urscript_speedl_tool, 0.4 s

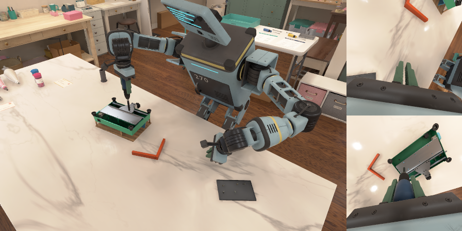R -219 562 947, 0 100 -1, -64 1 77, 34. L 158 721 681, -29 83 47, 22 -42 88, 7. Base. Camera 827, 0 60 80, 100 -1 0

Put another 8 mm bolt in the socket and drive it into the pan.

speedl(in_tool([0.093, 0.133, 0.046, 0.00, 0.00, 0.00]), a=5) # right
rq_move(255) # right
speedl(in_tool([-0.119, -0.105, -0.070, 0.69, -0.39, -0.82]), a=5) # left
rq_move(235) # left
set_base([0.000, 0.000, 0.000])
